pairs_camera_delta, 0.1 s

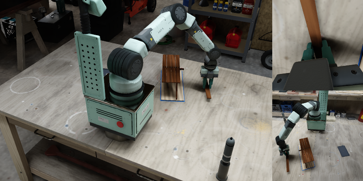R 413 -28 1685, 1 82 58, -100 -4 7, 23. Camera 1003, -1 -81 -58

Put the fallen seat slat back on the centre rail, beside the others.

position x=+0 y=-3 z=-2 rotation rx=+0.1 ry=+0.0 rz=+0.0 grip=-23
